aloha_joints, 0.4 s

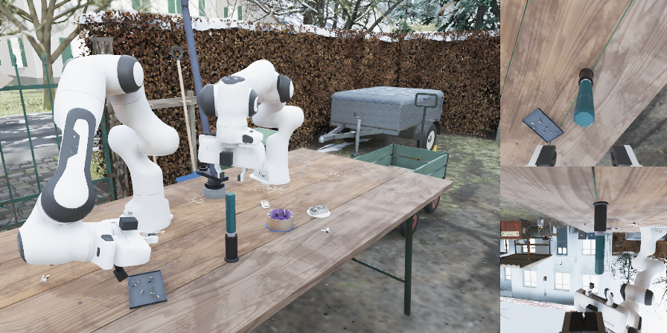R joints -52 28 4 117 49 98 -153, 466 -571 941, 18 96 -23, -98 18 -1, 2. L joints 58 47 0 56 3 77 -5, 462 -295 1042, -3 -3 -100, 88 47 -4, 48. Camera 1231 -955 1387, -69 66 -30, 69 72 0
[1.014, 0.812, -0.006, 0.981, 0.045, 1.338, -0.080, 0.60, -0.912, 0.494, 0.062, 2.043, 0.858, 1.712, -2.669, 0.02]

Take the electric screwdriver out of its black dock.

[1.030, 0.871, -0.016, 0.967, 0.013, 1.301, -0.076, 0.60, -0.913, 0.494, 0.062, 2.042, 0.858, 1.713, -2.669, 0.00]
